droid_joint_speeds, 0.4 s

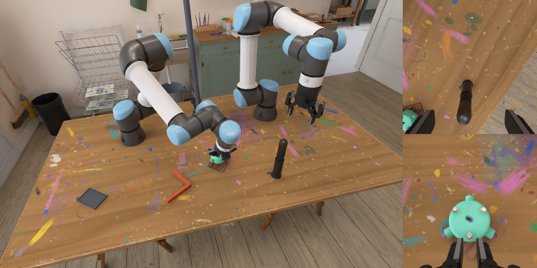R joints 29 29 87 89 76 -153, 440 15 112, -50 1 -87, 2 100 0, 17. L joints -5 -5 100 95 90 115, 520 324 313, -2 0 -100, 87 50 -1, 82. Camera 1172 -193 853, -77 13 -63, 21 98 -6

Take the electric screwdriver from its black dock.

[-0.01, 0.00, -0.03, -0.03, 0.00, -0.01, 0.81, 0.00, 0.00, 0.00, 0.00, 0.00, 0.00, 0.04]
